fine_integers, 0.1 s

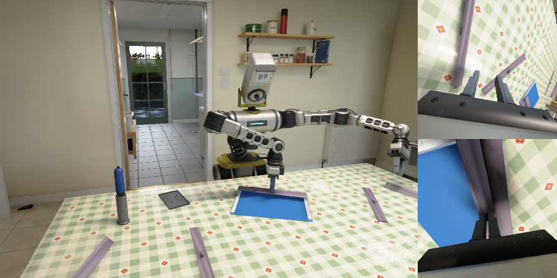R 365 -35 40, -1 -1 -100, -86 51 1, 7. L 487 544 107, 40 -42 -81, 18 -84 52, 35. Base. Camera 1320 -600 554, -93 26 -25, 27 96 0
36519,-3549,3956,15514,-27139,32,656,48746,54441,10659,25663,3909,4822,3532,0,0,0

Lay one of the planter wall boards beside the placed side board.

36521,-3548,3856,15506,-27134,19,43,49989,58774,9289,26324,4108,5278,3532,-24,-2,0
